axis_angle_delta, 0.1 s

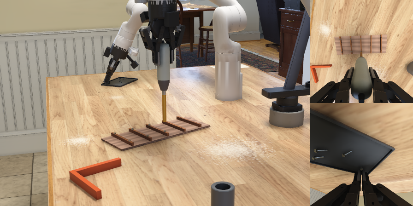R 451 -697 31, 42 -13 -90, 28 96 0, 2. L 382 16 235, 0 0 -100, -94 -35 0, 36. Camera 678 1230 450, -21 -94 -27, -97 22 -3

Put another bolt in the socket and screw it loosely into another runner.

right position: 0.1 0.1 2.1; rotation: 0.51 0.86 0.01 0.5; gripper: 0.1
left position: 0.0 0.0 0.1; gripper: 2.6
